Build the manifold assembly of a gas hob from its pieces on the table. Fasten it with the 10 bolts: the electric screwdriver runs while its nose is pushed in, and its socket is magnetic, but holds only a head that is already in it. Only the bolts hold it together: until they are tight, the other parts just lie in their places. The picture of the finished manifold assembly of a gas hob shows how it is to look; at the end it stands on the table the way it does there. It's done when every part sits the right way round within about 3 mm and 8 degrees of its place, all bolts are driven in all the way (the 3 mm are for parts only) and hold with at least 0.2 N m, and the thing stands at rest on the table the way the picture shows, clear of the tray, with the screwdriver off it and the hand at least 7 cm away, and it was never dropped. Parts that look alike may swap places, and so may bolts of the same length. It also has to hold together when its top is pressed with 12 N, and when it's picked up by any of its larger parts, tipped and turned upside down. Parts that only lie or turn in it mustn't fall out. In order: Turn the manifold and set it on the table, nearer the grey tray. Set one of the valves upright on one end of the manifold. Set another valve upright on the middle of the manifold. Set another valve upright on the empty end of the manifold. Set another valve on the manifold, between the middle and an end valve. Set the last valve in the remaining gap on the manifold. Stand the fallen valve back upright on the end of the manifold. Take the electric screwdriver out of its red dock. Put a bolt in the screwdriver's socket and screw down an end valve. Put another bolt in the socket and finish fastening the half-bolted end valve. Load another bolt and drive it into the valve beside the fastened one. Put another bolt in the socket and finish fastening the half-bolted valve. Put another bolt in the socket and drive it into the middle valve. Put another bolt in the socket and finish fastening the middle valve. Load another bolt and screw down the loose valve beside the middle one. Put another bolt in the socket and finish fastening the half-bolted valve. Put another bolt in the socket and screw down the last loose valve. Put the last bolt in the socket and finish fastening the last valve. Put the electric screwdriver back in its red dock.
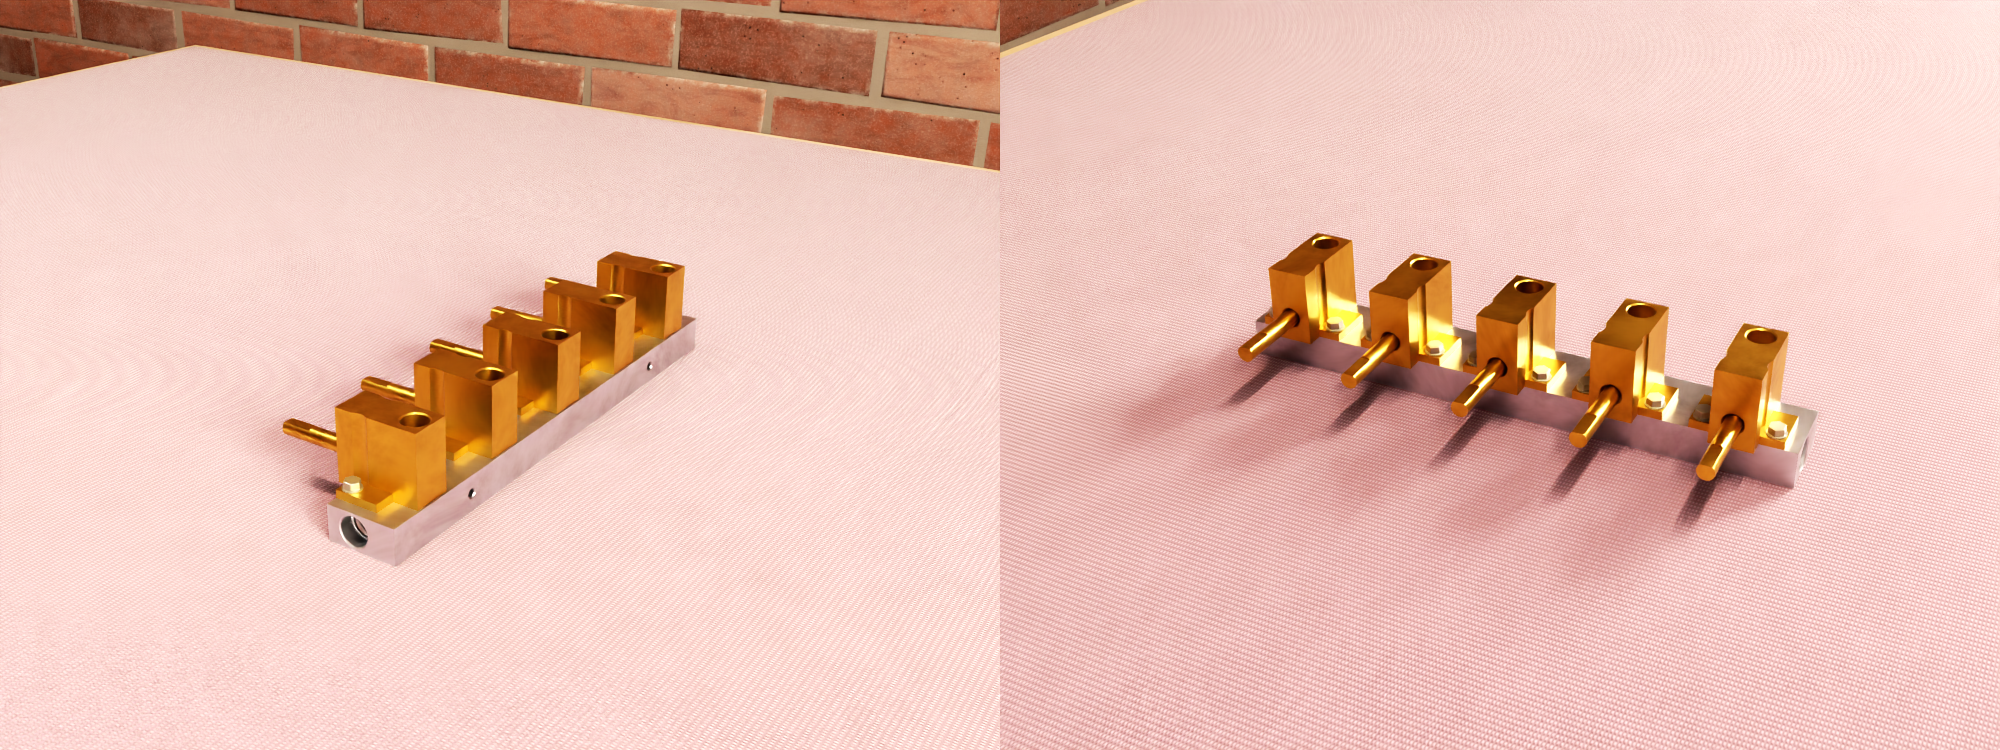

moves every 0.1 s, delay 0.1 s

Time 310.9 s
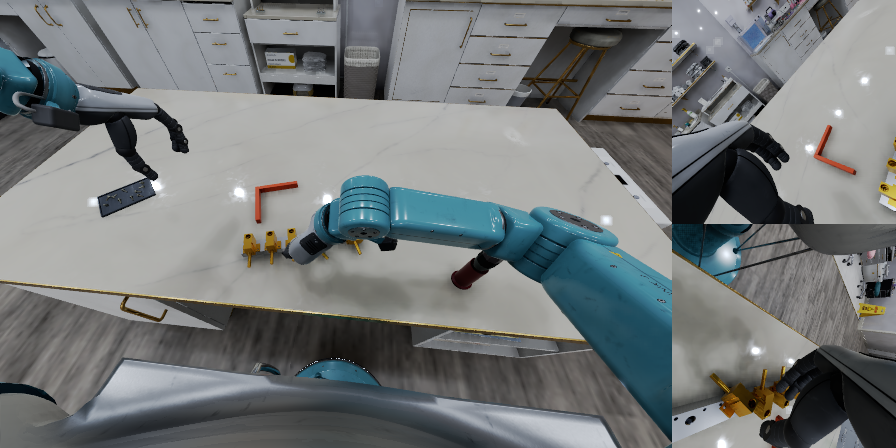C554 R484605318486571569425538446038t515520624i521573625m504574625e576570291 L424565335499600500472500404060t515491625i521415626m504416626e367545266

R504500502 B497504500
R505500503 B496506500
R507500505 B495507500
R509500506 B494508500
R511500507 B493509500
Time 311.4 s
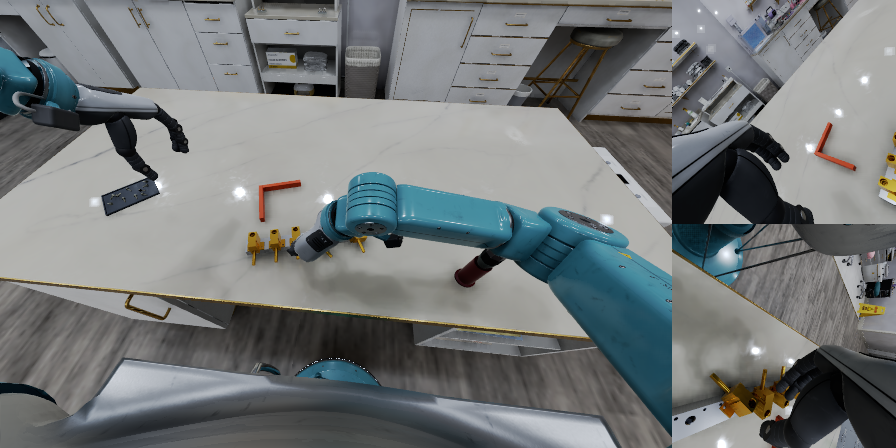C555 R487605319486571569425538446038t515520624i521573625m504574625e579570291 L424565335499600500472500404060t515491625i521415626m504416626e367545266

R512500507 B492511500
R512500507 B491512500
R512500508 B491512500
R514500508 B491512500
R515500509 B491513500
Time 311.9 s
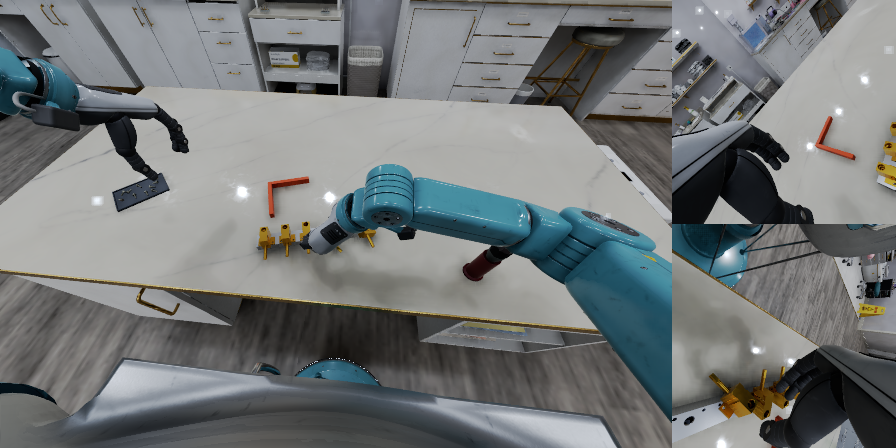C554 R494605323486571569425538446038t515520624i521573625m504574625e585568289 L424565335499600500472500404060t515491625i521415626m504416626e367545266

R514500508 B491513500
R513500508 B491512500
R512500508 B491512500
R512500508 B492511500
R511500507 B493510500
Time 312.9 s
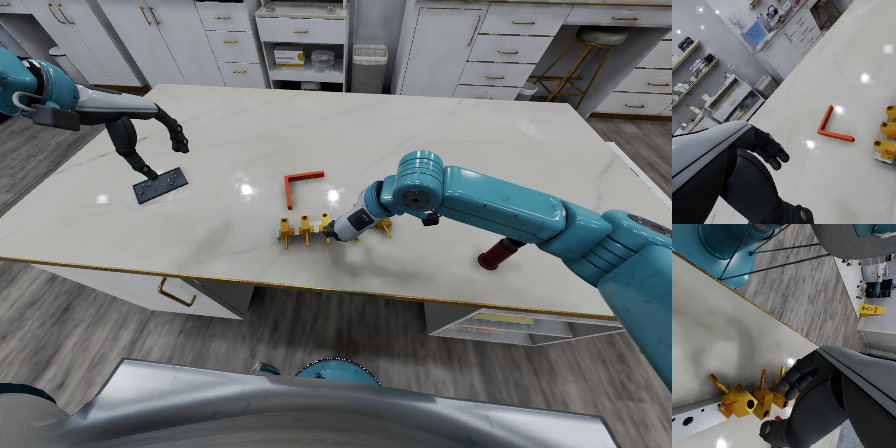C554 R505605330486571569425538446038t515520624i521573625m504574625e594566286 L424565335499600500472500404060t515491625i521415626m504416626e367545266

hold
hold
R500500500
hold
hold
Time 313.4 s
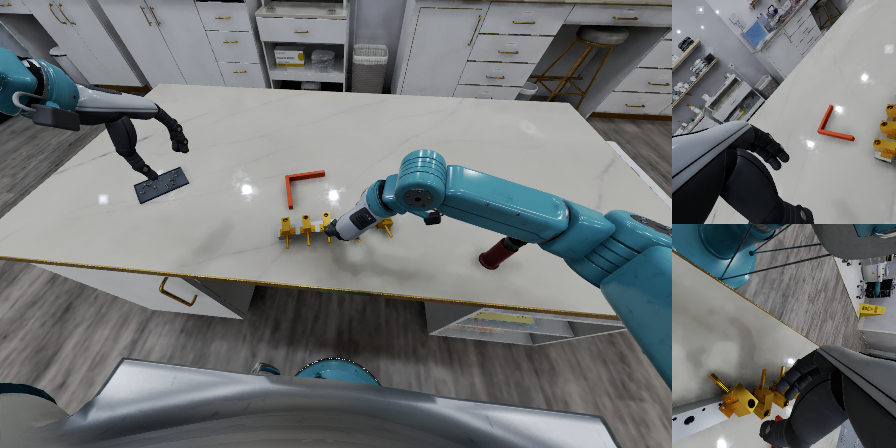C554 R505605330486571569425538446038t515520624i521573625m504574625e594566286 L424565335499600500472500404060t515491625i521415626m504416626e367545266

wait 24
R500501500
R501504500
R501508501
R502515503
R502521504500499501500
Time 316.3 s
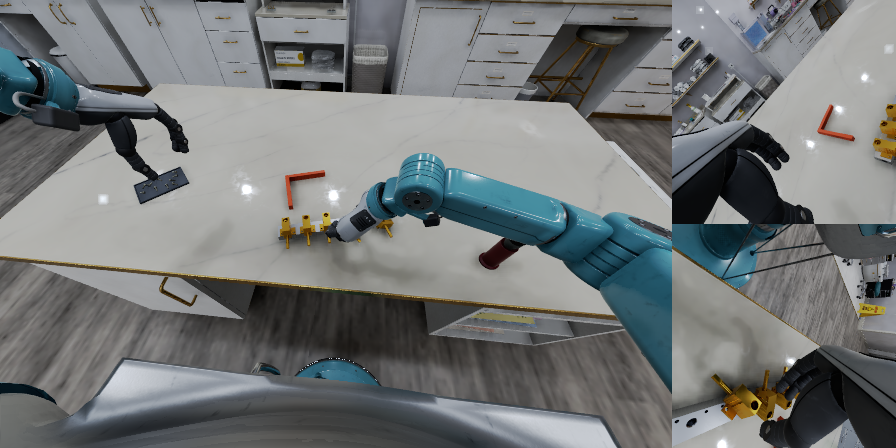C554 R506608331486571569425538446038t515520624i521573625m504574625e594567285 L424565335499600500472500404060t515491625i521415626m504416626e367545266

R502523505
R502521505
R501516505
R499511506501500500500
R499509506
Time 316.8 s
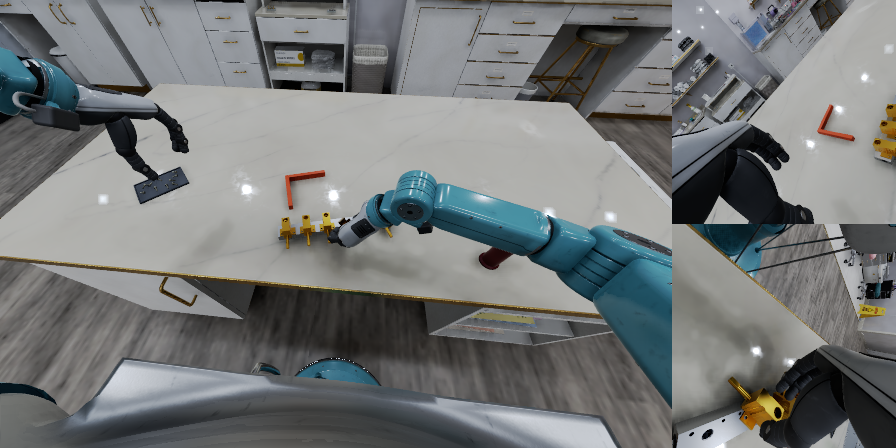C554 R506618333485571569425537445038t515520624i521573625m504574625e593571283 L424565335499600500472500404060t515491625i521415626m504416626e367545266

R500508506
R500505504
R499504502
R499502501
hold
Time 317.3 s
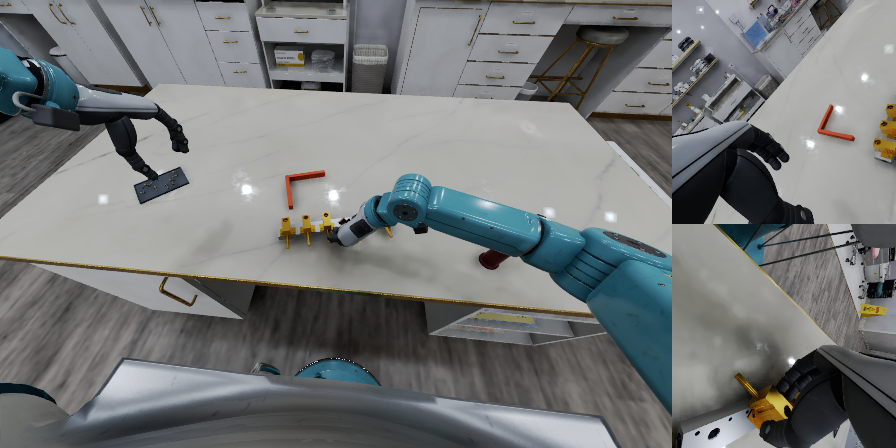C554 R506621335485570569425537445038t515520624i521573625m504574625e592572283 L424565335499600500472500404060t515491625i521415626m504416626e367545266

hold
Rt500504500i500497500m500498500
Rt500506500i500495500m500495500
Ri500495500
Rt500505500i500495500m500495500
Rt500504500i500495500m500495500
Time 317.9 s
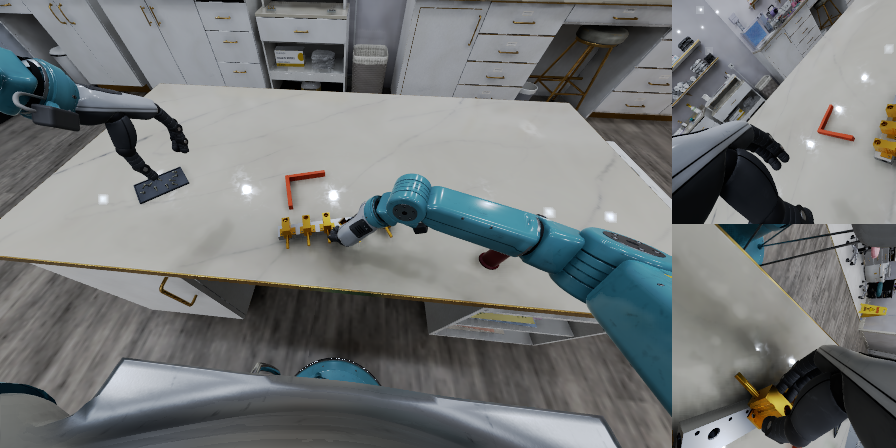C554 R506621335485570569425537445027t515526624i521568626m504569625e592572283 L424565335499600500472500404060t515491625i521415626m504416626e367545266

Rt500504500i500495500m500495500
Rt500504500i500494500m500495500
Rt500504500i500499500m500495500
Rt500502500m500495500
Rt500503499i500496499m500499500
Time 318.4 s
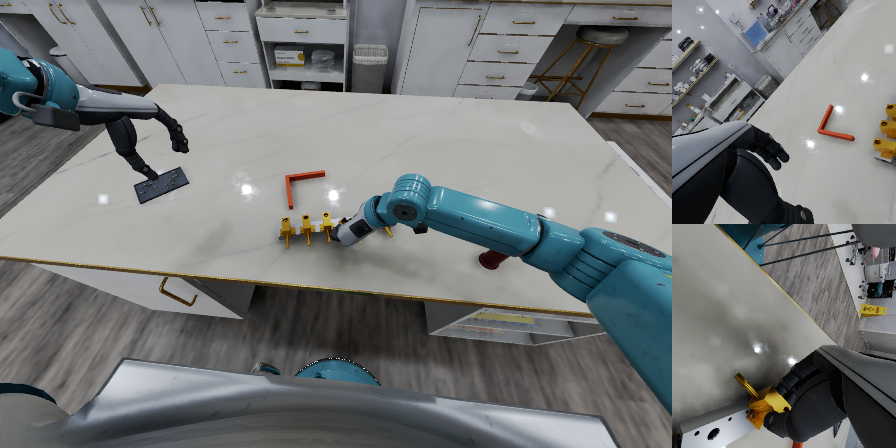C554 R506621335485570569425537445018t515530625i521564626m504562626e592572283 L424565335499600500472500404060t515491625i521415626m504416626e367545266

Rt501509497i500492498m500498498
Rt501515495i500489497m500496498
Rt501516495i499489497m500495498
hold
hold
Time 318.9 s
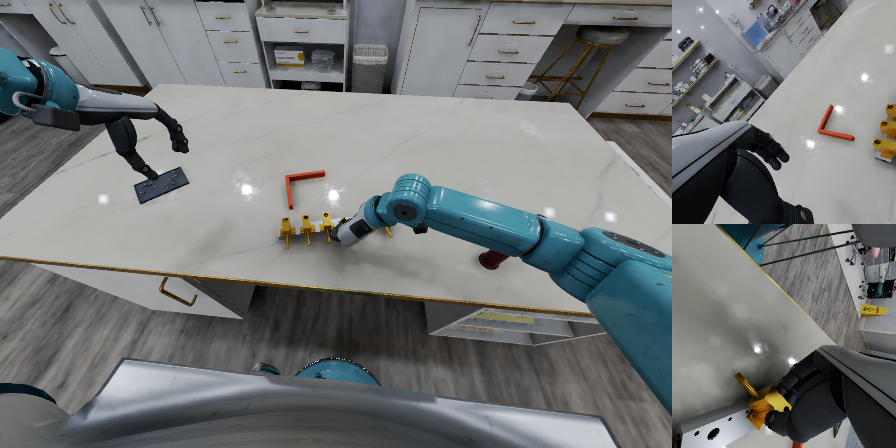C554 R506621335485570569425537445015t515532624i521562626m504562625e592572283 L424565335499600500472500404060t515491625i521415626m504416626e367545266

Ri500489496
hold
hold
hold
hold
hold
hold
hold
hold
hold
Rt502515496
hold
hold
Rt502515495
hold
Rm501495498
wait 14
Rt503514496
hold
hold
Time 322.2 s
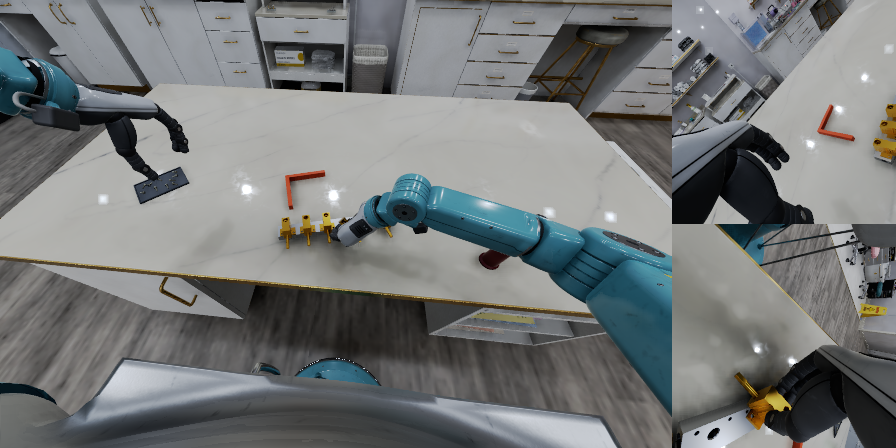C554 R506621336485570569425537445015t516532624i521561625m504562625e592572283 L424565335499600500472500404060t515491625i521415626m504416626e367545266

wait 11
R500498500
R500496500
R500491500
R500486500499500500500t501515495
R499483500497502501500
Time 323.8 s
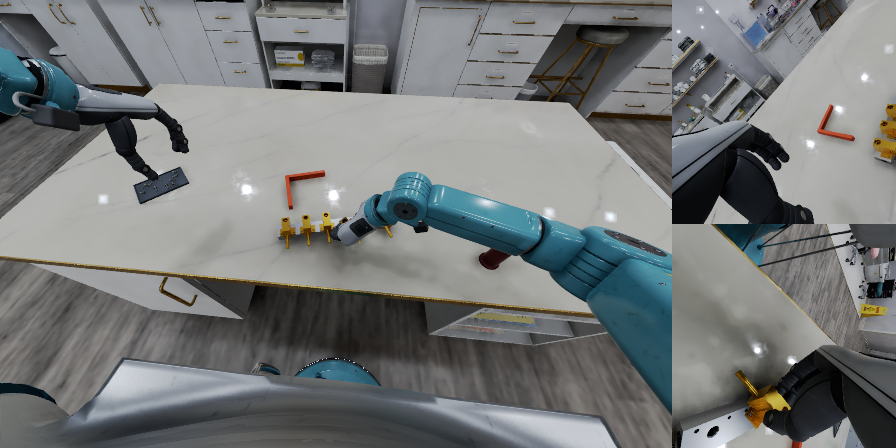C555 R506619335485571569425537445015t517532624i521562625m505561625e592571284 L424565334499600500472500404060t515491625i521415626m504416626e367545266

R499485502495505501500t500515495
R500489504491508502500
R500493506489510502500
R499496507487511502500
R499498507486511502500
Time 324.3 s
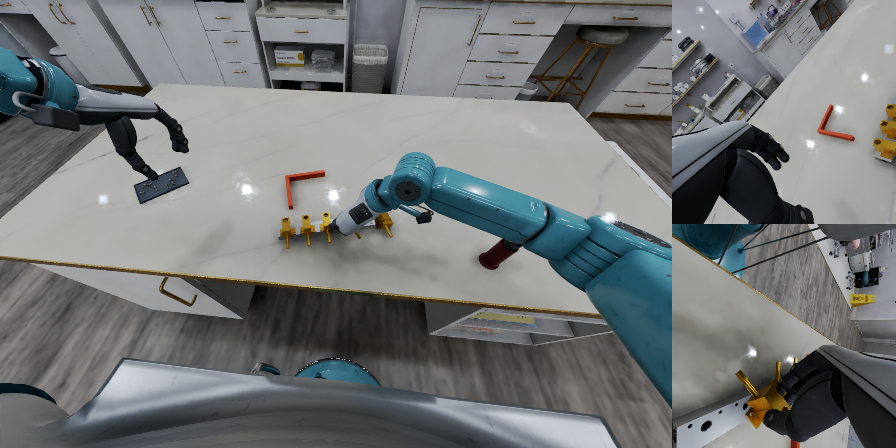C555 R506613337491580560418528450015t517532624i521562626m505561625e589569287 L424565335499600500472500404060t515491625i521415626m504416626e367545266

R499498507487512502500
R499497507487512502500
R499497507486512503500
R500498507486512503500
R500499507487512502500
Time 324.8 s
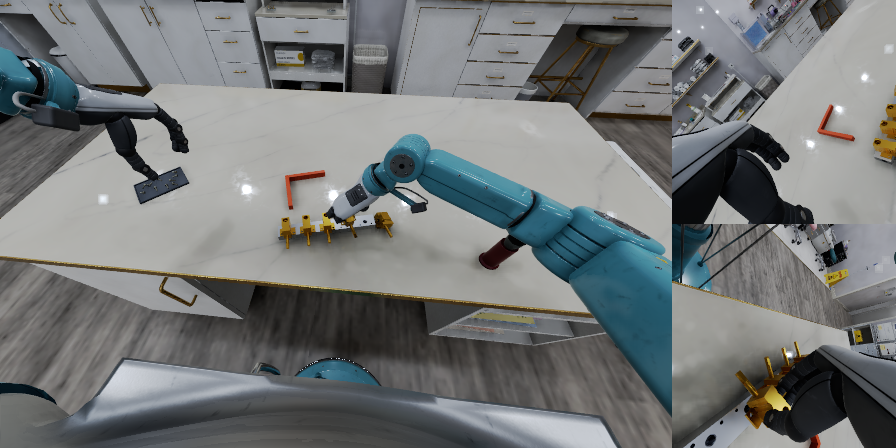C555 R506613340497592539407512464015t517532624i521562625m505561625e584568290 L424565335499600500472500404060t515491625i521415626m504416626e367545266

R500499507487512502500
R499501506488511502500
R499503506489509502500
R499505504492506501500
R500507502495504501500
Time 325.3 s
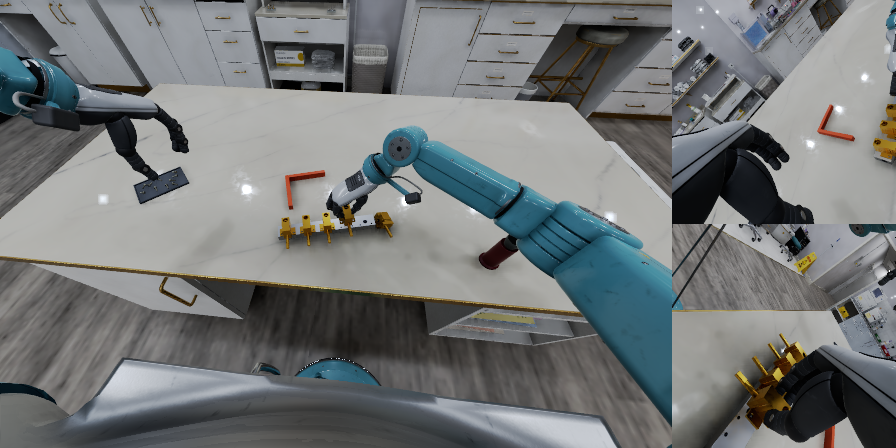C555 R506614342499598518402502481015t516532624i521562625m505561625e579568292 L424565335499600500472500404060t515491625i521415626m504416626e367545266

R501507500498502500500
R501505500t500514495
hold
hold
hold
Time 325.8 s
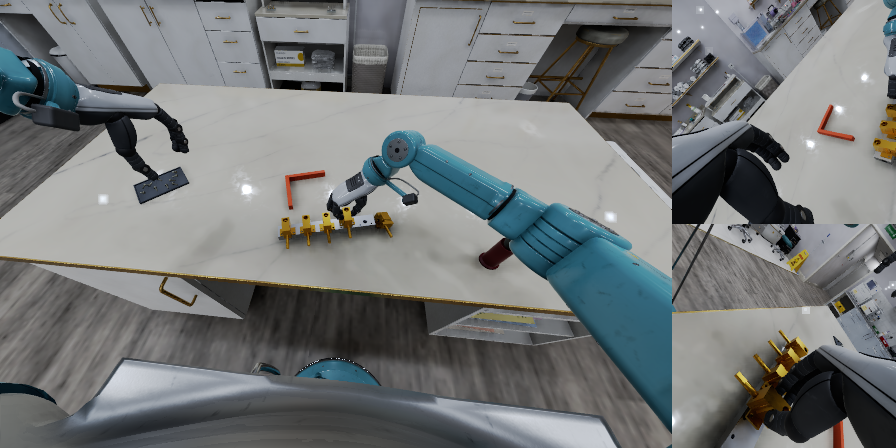C555 R506617342499599515401502484015t516532624i521561625m505561625e578569291 L424565335499600500472500404060t515491625i521415626m504416626e367545266

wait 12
Ri499489496
hold
Rt501514496
hold
hold
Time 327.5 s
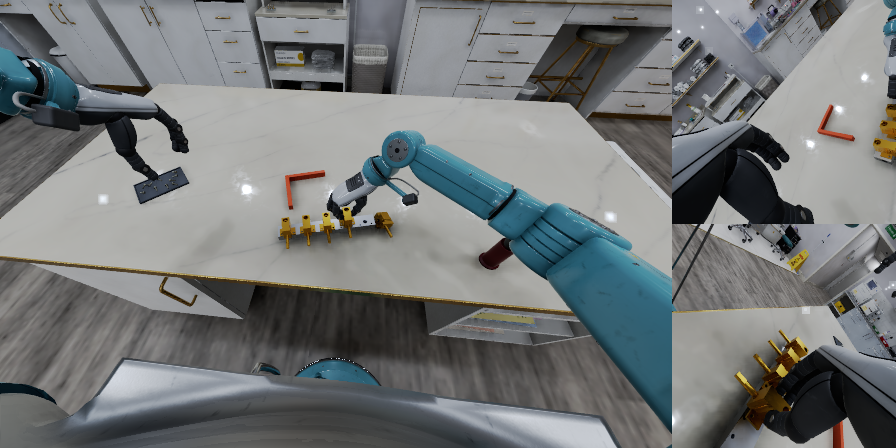C555 R506617342499599515401502484015t516531624i521561625m505561625e578569291 L424565335499600500472500404060t515491625i521415626m504416626e367545266

Rt501515496
hold
hold
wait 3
R500500500
R500502500499500501500
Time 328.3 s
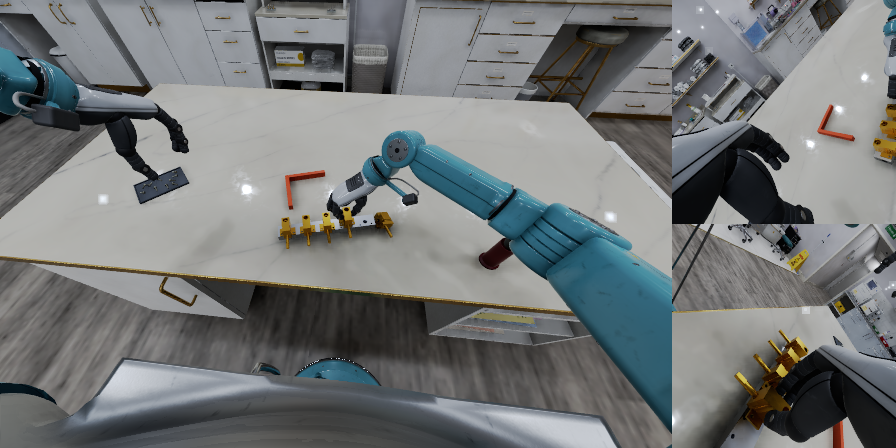C555 R506617342499599515401502484015t516531624i521561625m505561625e578569291 L424565335499600500472500404060t515491625i521415626m504416626e367545266

R500503501
R500504501499499501500
R500504501
R500505500
R501504500
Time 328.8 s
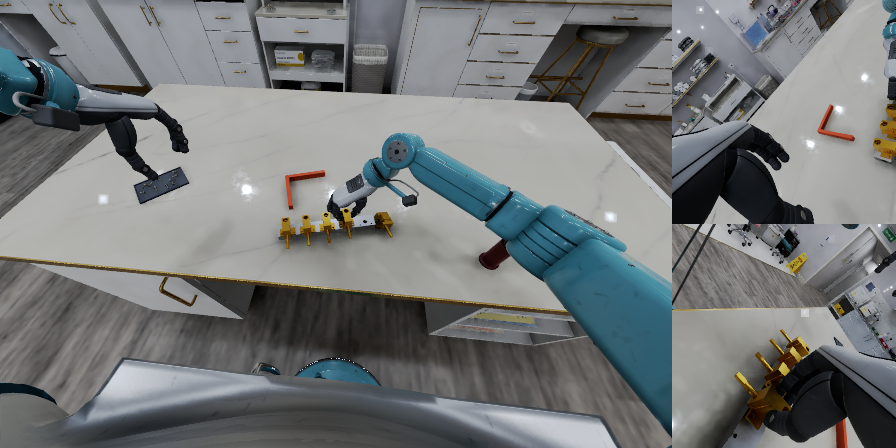C555 R506619343498599514402500483015t516531624i521561625m505561625e577570291 L424565335499600500472500404060t515491625i521415626m504416626e367545266

R501503500
R500502500
hold
hold
hold
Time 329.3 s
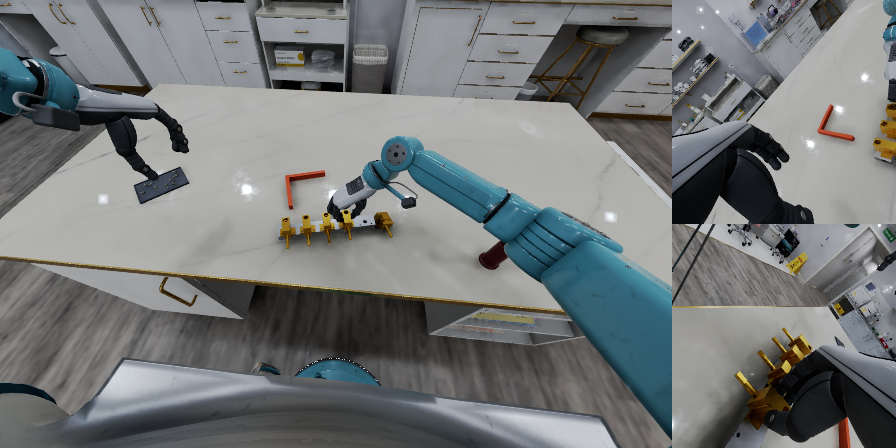C554 R506620343498599514402500483015t516532624i521561625m505561625e577571291 L424565335499600500472500404060t515491625i521415626m504416626e367545266

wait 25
R501501500t500508498i500494498m500498499
Rt500501500i500499500m500499500
Rt500499500i500501500m500501500
Rt500498500i500501500m500501500
Rt500498500i500502500m500502500
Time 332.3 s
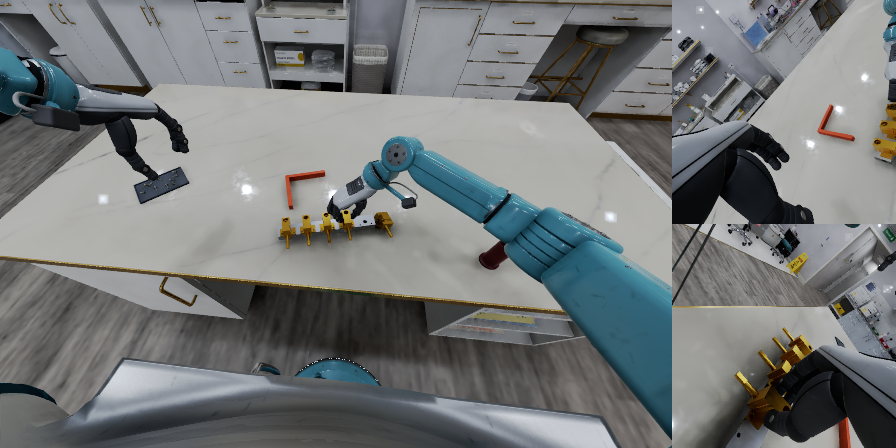C554 R506621343498599514402500483018t516530625i521563626m504563625e577571291 L424565335499600500472500404060t515491625i521415626m504416626e367545266

Rt500497500i500502500m500502500
Ri500502500m500503500
hold
Rm500501500
hold
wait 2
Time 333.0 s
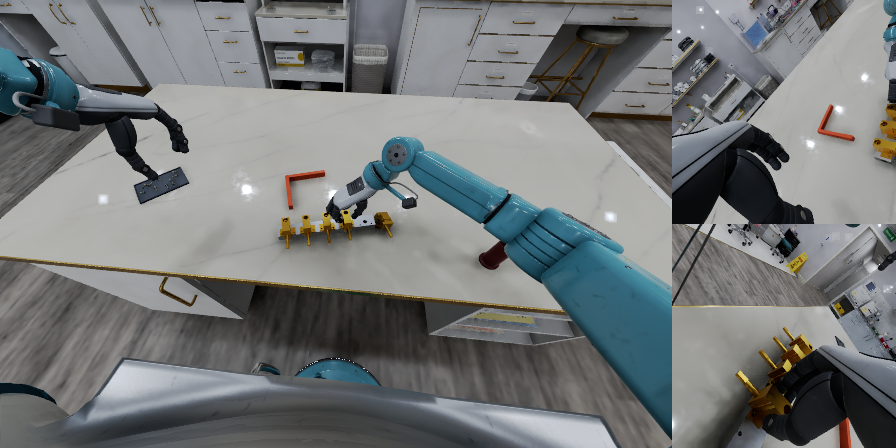C554 R506621343498599514402500483024t515527624i521566626m504566625e577571291 L424565335499600500472500404060t515491625i521415626m504416626e367545266

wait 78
R500498500 L500502502500499502500t501501500m500499500
R500495500 L501506506500497504500
R500489499 L502514513500495509500
R499483498 L504523521499491515500
R502477498500501501500e509489503 L507531528499488520500
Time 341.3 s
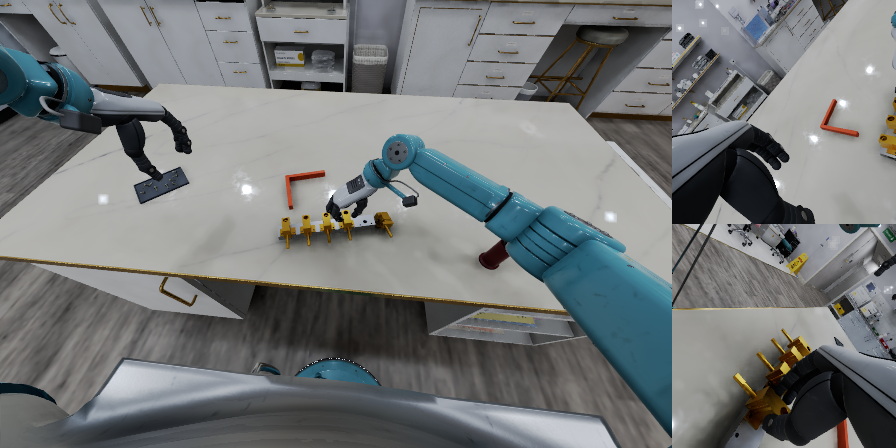C554 R506617342498599514402500483024t515527624i521566626m504566625e578569291 L424569338490600499478497403061t515491625i521415626m504415625e373552275

R506474498499503501500 L510536533500486524500
R515473495499507501500t500494500i500506500m500505500 L511538535500485526500
R524473492499513501500t500489500i500511500m500511500 L510539537500485526500
R533475490499518501500t500484500i500516500m500516500 L509539538500485526500
R539478487498522501500t500487500i500513500m500513500 L508540537500485526500
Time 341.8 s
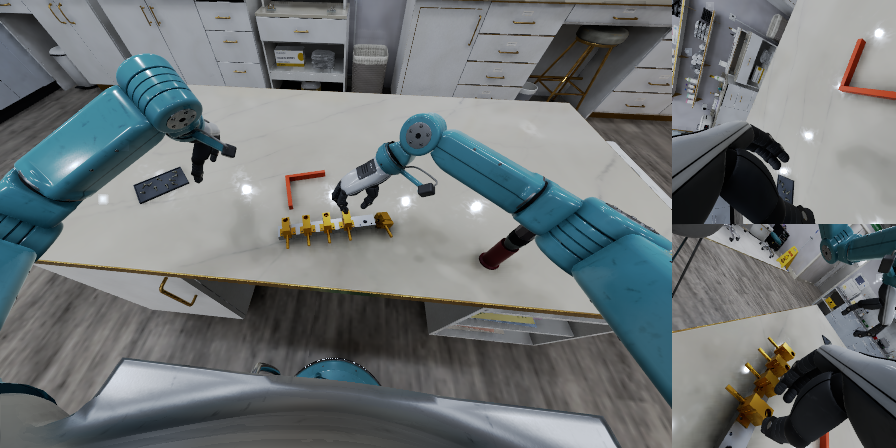C554 R514604339498599513400499497039t515520625i521574626m504574625e592564288 L427588356451587490507492401061t515491625i521415626m504415625e397563298

R544478486497525502500 L507538534500486525500
R547477487497526502500 L505535530500488523500
R548477488498526501500 L503526522501491518500
R548478487498526501500e538483467 L501516514501494512500
R547477486498526502500 L500508507501497506500
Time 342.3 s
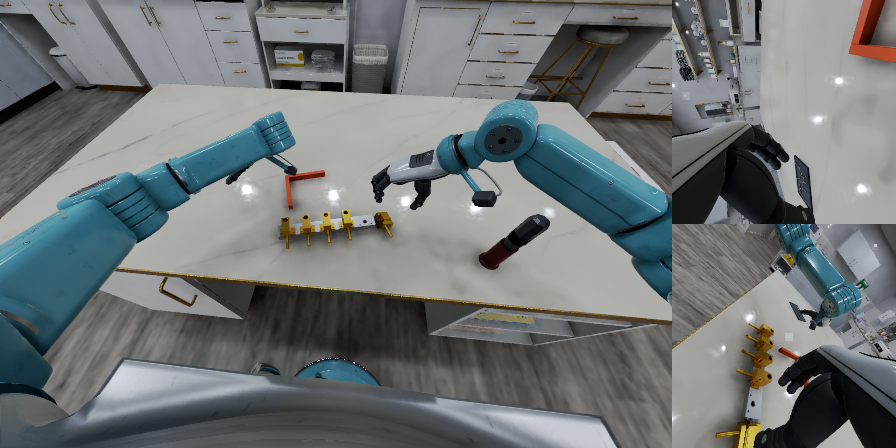C555 R537592332501599510409497542060t515510625i521584626m504584625e614558271 L428604370426562475531499405061t515491625i521415626m504415625e422566307

R546476486498525502500 L500503503
R545477486497525501500
R545478485497526501500
R544478484498526502500
R544478484498526502500
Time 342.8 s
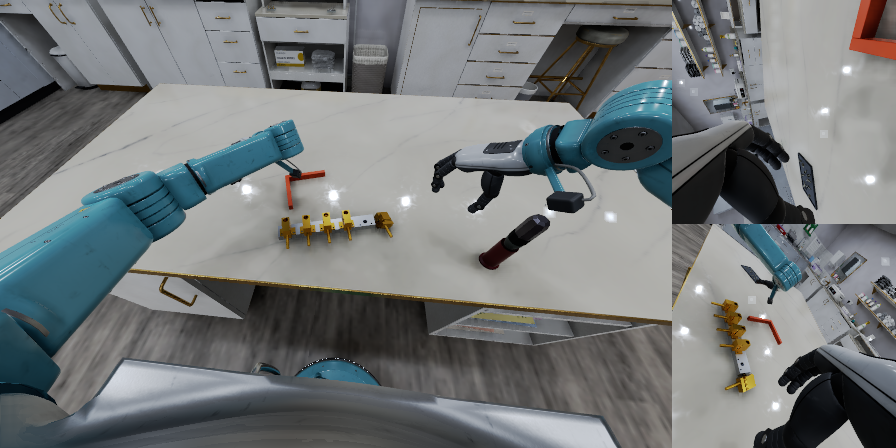C555 R562580324502600506438497579060t515509625i521584626m504584625e627548252 L428605371424560474532500405061t515491625i521415626m504415625e424567308

R545478486497525501500
R547477487497525501500
R544479488498524501500
R539482489498522501500
R529487492499516501500
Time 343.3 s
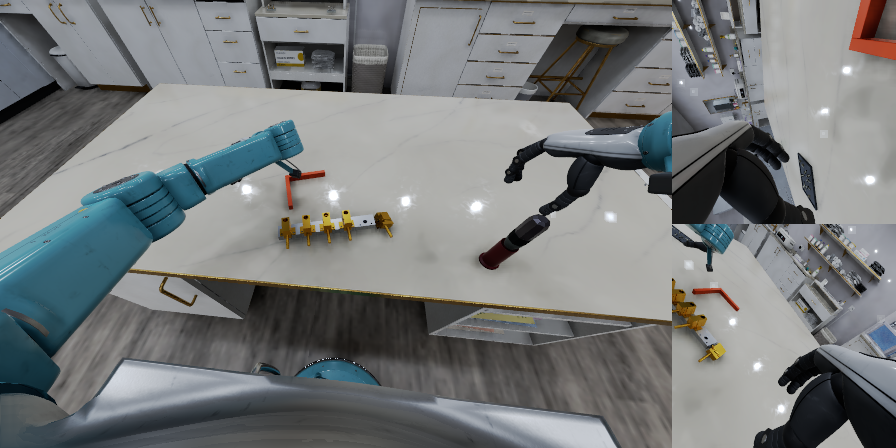C554 R585568317501600502479498598060t515509625i521584626m504584625e632539235 L428605371424560475532500405061t515491625i521415626m504415625e423567308

R518492495499510500500
R509496498499506500500
hold
R501500500
hold
